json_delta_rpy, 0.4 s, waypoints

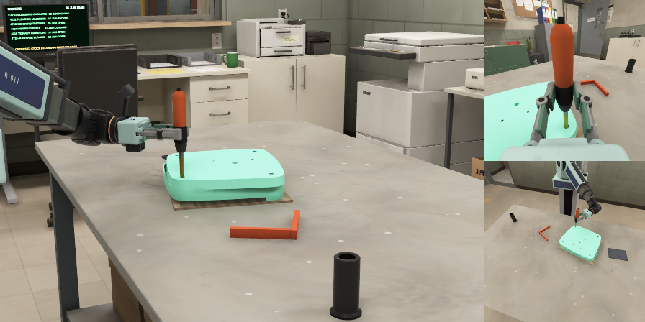R 562 226 168, 75 -66 1, -66 -75 0, 30. Base. Camera 43 -1250 473, 40 88 -23, 91 -42 -1

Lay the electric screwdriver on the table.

{"arm": {"position": {"x": -0.5, "y": -0.3, "z": 49.9}, "rotation": {"roll": 0.0, "pitch": 0.0, "yaw": 0.1}, "grip": 0.21}}
